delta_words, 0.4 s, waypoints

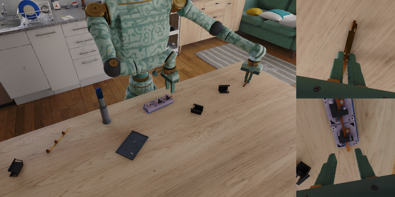R 94 668 907, 5 100 2, -52 0 85, 36. L 615 737 1058, 0 100 0, -77 0 64, 10. Base. Camera 1517, -3 63 78, 100 5 0

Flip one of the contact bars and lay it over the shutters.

R left 16 up 26 away 12 tipaway 3 ccw 6 tipright 9 open 10 L left 26 up 53 near 16 tipnear 1 ccw 5 tipleft 5 close 10
